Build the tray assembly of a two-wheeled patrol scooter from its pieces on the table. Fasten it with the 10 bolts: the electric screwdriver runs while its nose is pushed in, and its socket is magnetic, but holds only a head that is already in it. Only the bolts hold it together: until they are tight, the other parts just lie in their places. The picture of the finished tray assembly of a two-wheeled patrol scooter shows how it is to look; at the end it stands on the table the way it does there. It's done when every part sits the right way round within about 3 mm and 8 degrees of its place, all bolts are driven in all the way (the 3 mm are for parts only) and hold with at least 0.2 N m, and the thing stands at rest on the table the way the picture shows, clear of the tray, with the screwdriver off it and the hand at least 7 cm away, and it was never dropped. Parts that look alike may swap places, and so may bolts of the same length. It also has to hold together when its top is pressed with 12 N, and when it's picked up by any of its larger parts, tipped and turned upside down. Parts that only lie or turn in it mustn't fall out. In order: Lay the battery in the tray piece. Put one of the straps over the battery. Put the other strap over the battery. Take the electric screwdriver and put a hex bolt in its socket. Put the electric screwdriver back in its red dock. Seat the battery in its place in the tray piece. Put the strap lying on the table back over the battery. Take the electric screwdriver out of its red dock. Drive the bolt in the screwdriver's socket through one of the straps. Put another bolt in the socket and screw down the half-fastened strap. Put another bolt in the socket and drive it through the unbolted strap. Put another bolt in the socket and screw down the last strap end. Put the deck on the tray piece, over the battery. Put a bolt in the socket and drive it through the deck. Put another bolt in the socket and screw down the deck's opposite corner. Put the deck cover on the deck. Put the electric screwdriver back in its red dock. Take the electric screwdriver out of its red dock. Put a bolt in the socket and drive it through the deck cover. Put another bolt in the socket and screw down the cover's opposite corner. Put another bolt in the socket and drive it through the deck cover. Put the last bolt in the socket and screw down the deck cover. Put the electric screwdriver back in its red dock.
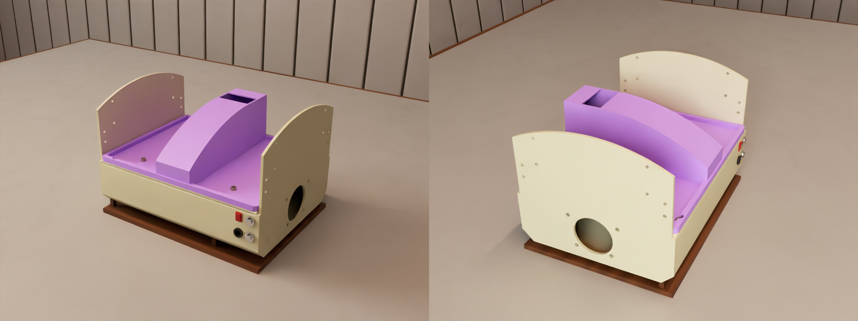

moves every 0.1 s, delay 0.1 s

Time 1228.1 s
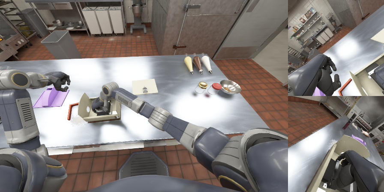C554 R428655326501600498400500490046t515505626i515589627m506545563r490543556l478542551e520609294 L393605339499599514508514401004t518466606i518440608m506456574r490460566l479461560e396612252

R501504499
hold
R501501499t500518499
hold
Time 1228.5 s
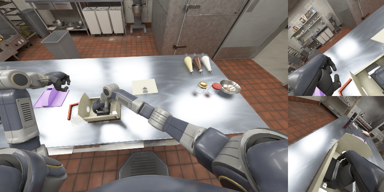C554 R428656326500600498400500490046t515505626i515589627m506545563r490543556l478542551e520609294 L393605339499599514508514401004t518466606i518440608m506456574r490460566l479461560e395612252

hold
Rt501519499i501482499
hold
hold
hold
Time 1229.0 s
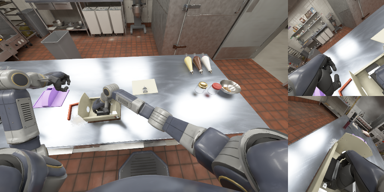C554 R428656326500600498400500491046t515505625i515588627m506545563r490543556l478542551e520609293 L393605339499599514508514401004t518466606i518440608m506456574r490460566l479461560e395612252

hold
hold
hold
hold
hold
Rt500520499
hold
hold
hold
Rt500519499
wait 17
Rt501519500
hold
hold
R501499499
R501496499
R501495499
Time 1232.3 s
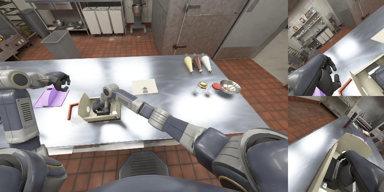C554 R428656326501600498400500491046t515505625i515589626m506545563r490543556l478542551e520609294 L393605339499599514508514401004t518466606i518440608m506456574r490460566l479461560e395612252

R501494497500499501500
R501496496
R501500497
R501503498
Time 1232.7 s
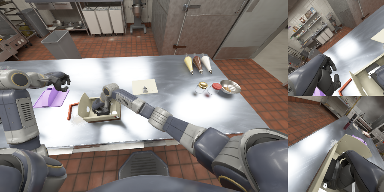C554 R428655325500600498401500490046t515505626i515588626m506545563r490543556l478542551e521610293 L393605339499599514508514401004t518466606i518440608m506456574r490460566l479461560e395612252

R501504499
R502504499
hold
hold
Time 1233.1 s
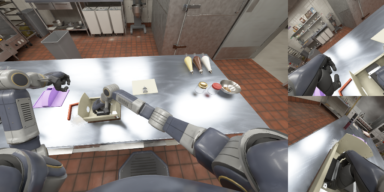C554 R428657325500600498401500490046t515505626i515589626m506545563r490543556l478542551e521610293 L393605339499599514508514401004t518466606i518440608m506456574r490460566l479461560e395612252

hold
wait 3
Rt502519499
hold
hold
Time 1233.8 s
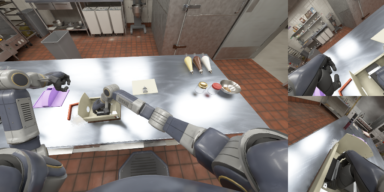C554 R428657325500600498401499490046t515506625i515589626m506545563r490543556l478542551e521610293 L393605339499599514508514401004t518466606i518440608m506456574r490460566l479461560e395612252

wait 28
Rt500513500i500487500
Rt500504500i500496500
Rt500499500i500501500
Rt500498500i500502500
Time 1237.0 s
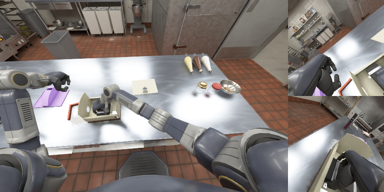C554 R428657325500600498401500489047t515505625i515590626m506545563r490543556l478542551e521610293 L393605339499599514508514401004t518466606i518440608m506456574r490460566l479461560e395612252

Rt500497500i500503500
Rt500495500i500504500m500500501
Rt500492500i500507500m500499505r500498505l500498504
Rt500492499i500506499m500500506r500499505l500499505
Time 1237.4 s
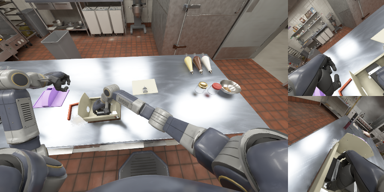C554 R428657325500600498401500490057t515498625i515596626m506544565r490542557l478541551e521610293 L393605339499599514508514401004t518466606i518440608m506456574r490460566l479461560e395612252

Ri500504499m500500506r500500506l500499505
Rt500497499i500502499m500500506r500499505l500499505
Ri500502500m500499505r500499504
Rr500499503l501499503
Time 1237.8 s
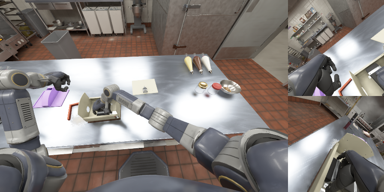C554 R428657325500600498401500490064t515493624i515601625m506544573r490541564l478539558e521610293 L393605339499599514508514401004t518466606i518440608m506456574r490460566l479461560e395612252

Rt500499500
hold
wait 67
R501498499
R501495499
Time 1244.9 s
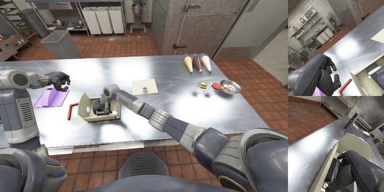C554 R428657325500600498401500490065t515492624i515601625m506543574r490541566l479539560e521610293 L393605339499599514508514401004t518466606i518440608m506456574r490460566l479461560e395612252

R501490499
R500484499
R500478499
R502472499
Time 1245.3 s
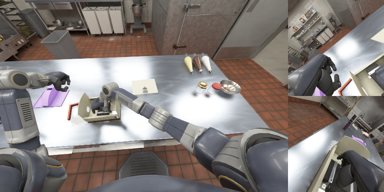C554 R428650325500600498401500490065t515492624i515601625m506543574r490541566l479539560e521609294 L393605339499599514508514401004t518466606i518440608m506456574r490460566l479461560e395612252

R503470499
R502474498
R501480498
R501489499
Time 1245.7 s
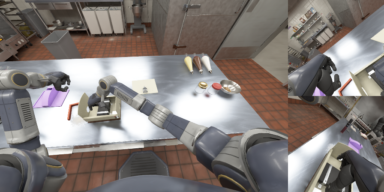C554 R428639324500600498401500490065t515492624i515601625m506543574r490541566l479539560e520607296 L393605339499599514508514401004t518466606i518440608m506456574r490460566l479461560e395612252

hold
hold
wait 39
R502498499
R507492500500502500500
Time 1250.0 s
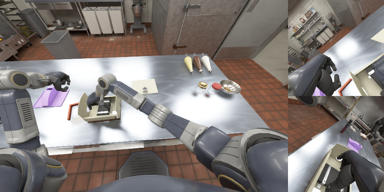C554 R429638324500600498401500490065t515492624i515601625m506543574r490541566l479539560e520606296 L393605339499599514508514401004t518466606i518440608m506456574r490460566l479461560e395612252

R514483501500505500500
R523472502500508500500
R529464505501511501500
R530460505500512501500
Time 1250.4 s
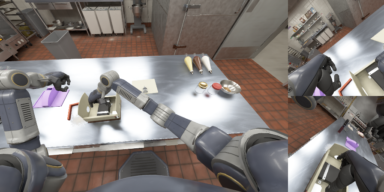C554 R436629326499600498400499499065t515492624i515601625m506543574r490541566l479539560e527609298 L393605339499599514508514401004t518466606i518440608m506456574r490460566l479461560e396612252

R530461504500512500500
R532465505500513500500
R536470505500514500500
R540478506500516500500
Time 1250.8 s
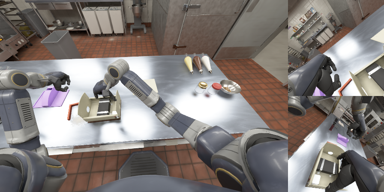C554 R449613328497600499402498519065t515492624i515601625m506543574r490541566l479539560e532610300 L393605339499599514508514401004t518466606i518440608m506456574r490460566l479461560e395612252

R544485507500517500500
R547493507500518500500
R548498506500519500500
R548500505500519500500
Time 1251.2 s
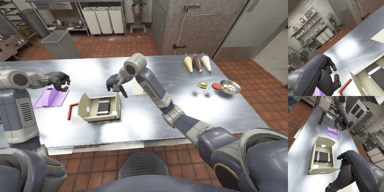C554 R469608332496600500410496544065t515492624i515601625m506543574r490541566l479539560e541615297 L393605339499599514508514401004t518466606i518440608m506456574r490460566l479461560e395612252

R547499504501519500500e522512490
R547499505501519500500
R548500506500519500500
R549500507500519500500
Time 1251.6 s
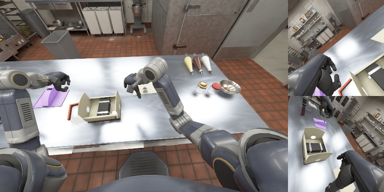C554 R489608335495600503427495569065t515492624i515601625m506543574r490541566l479539560e550621292 L393606339499599514508514401004t518466606i518440608m506456574r490460566l479461560e395613252

R550499507501519500500
R549498507501519500500
R548498508501519500500
R548501507501518499500
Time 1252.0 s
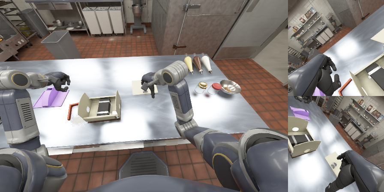C554 R511607338495600505451493587065t515492624i515601625m506543574r490541566l479539560e556624287 L393606339499599514508514401004t518466606i518440608m506456574r490460566l479461560e395613252

R549503506501518499500
R548505507501519500500
R545505507501519500500
R537504506501515499500
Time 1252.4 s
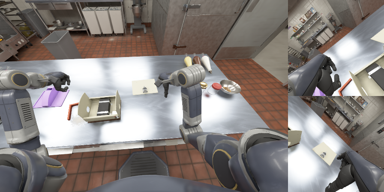C554 R532609342497600508478492597065t515492624i515601625m506543574r490541566l479539560e561627281 L393606339499599514508514401004t518466606i518440608m506456574r490460566l479461560e395613252

R528504504501511499500
R516502502500507500500
R505500500500502500500
hold
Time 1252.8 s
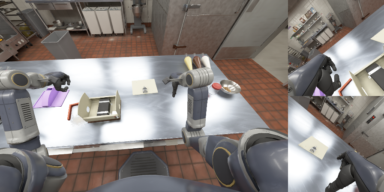C554 R542610344498600509492491599065t515492624i515601625m506543574r490541566l479539560e562628279 L393606339499599514508514401004t518466606i518440608m506456574r490460566l479461560e395613252

R500500499
hold
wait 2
B500501500
B499504500
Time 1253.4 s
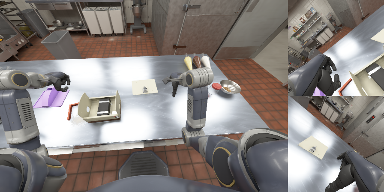C554 R542610344499600509492491599065t515492624i515601625m506543574r490541566l479539560e562628279 L393606339499599514508514401004t518466606i518440608m506456574r490460566l479461560e395613252

B498510500
B497515500
B496520500
B495526500
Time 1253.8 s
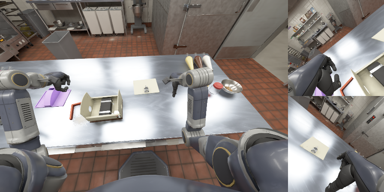C554 R542610344499600509492491599065t515492624i515601625m506543574r490541566l479539560e561628279 L393605339499599514508514401004t518466606i518440608m506456574r490460566l479461560e395613252

B495531499
B494535499
B493539500
B492543500
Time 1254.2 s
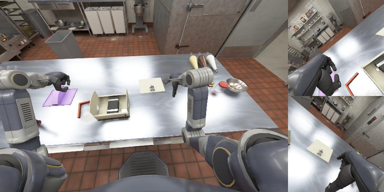C554 R542610344499600509492491599065t515492624i515601625m506543574r490541566l479539560e561628279 L393605339499599514508514401004t518466606i518440608m506456574r490460566l479461560e395613251

B491547500
B490552499
B489555499
B489558500
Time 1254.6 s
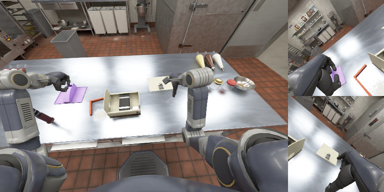C554 R542610344499600509492491599065t515492624i515601625m506543574r490541566l479539560e561628279 L393605339499599514508514401004t518466606i518440608m506456574r490460566l479461560e395613252

B489560500
B488562499
B488564499
B488566499
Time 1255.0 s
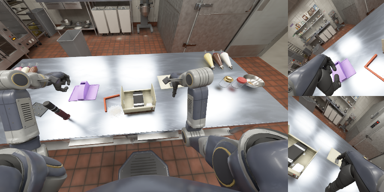C554 R542610344499600509492491599065t515492624i515601625m506543574r490541566l479539560e561628279 L393606339499599514508514401004t518466606i518440608m506456574r490460566l479461560e395613252

B487567500
B487568500
B488568499
B488568499
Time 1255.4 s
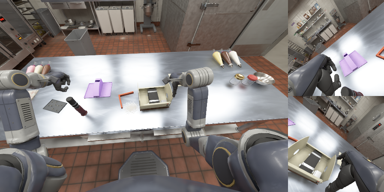C554 R542610344499600509492491599065t515492624i515601625m506543574r490541566l479539560e562628279 L393606339499599514508514401004t518466606i518440608m506456574r490460566l479461560e395613252

B487568499
B487567499
B488565500
B488562500
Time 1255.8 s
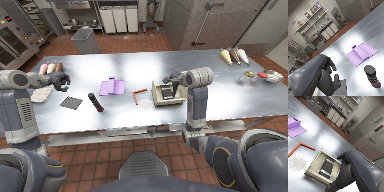C554 R542610344499600509492491599065t515492624i515601625m506543574r490541566l479539560e562628279 L393606339499599514508514401004t518466606i518440608m506456574r490460566l479461560e395613252

B488560499
B489558499
B490556500
B490552500
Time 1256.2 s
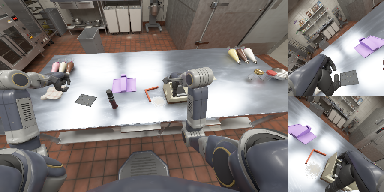C554 R542610344499600509492491599065t515492624i515601625m506543574r490541566l479539560e562628279 L393606339499599514508514401004t518466606i518440608m506456574r490460566l479461560e395613252

B491548499
B492545499
B493541500
B493536500
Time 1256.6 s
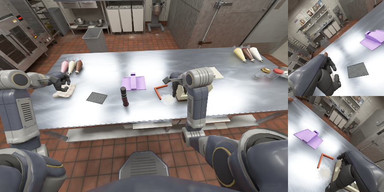C554 R542610344499600509492491599065t515492624i515601625m506543574r490541566l479539560e562628279 L393606339499599514508514401004t518466606i518440608m506456574r490460566l479461560e396613252

B494531500
B495526500
B496521500
B497516499
